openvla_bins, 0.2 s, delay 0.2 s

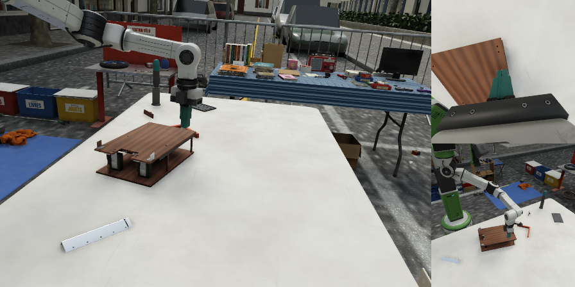R -102 -67 1196, -7 93 36, 92 20 -35, 0. Base. Camera 1266, 7 -93 -36

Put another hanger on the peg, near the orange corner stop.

133 124 137 128 127 127 0 128 128 128
